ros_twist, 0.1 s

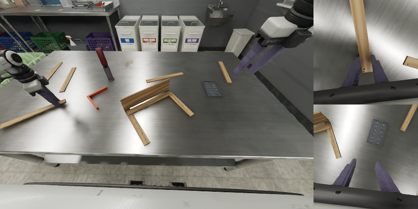R 515 -329 255, 20 4 -98, 18 -98 0, 56. L 516 588 26, 0 -1 -100, 78 63 0, 30. Base. Head 2 51. Camera 146 3 485, 63 2 -78, 3 -100 0

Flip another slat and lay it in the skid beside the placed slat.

right_twist: {linear: {x: 0.000, y: 0.000, z: 0.000}, angular: {x: 0.00, y: 0.00, z: 0.00}}
right_gripper: {position: 0.056}
left_twist: {linear: {x: -0.002, y: -0.083, z: 0.147}, angular: {x: -0.12, y: -0.13, z: -0.13}}
left_gripper: {position: 0.020}
cmd_vel: {linear: {x: 0.000, y: 0.000}, angular: {z: 0.00}}
head: {pan: 0.00, tilt: 0.00}
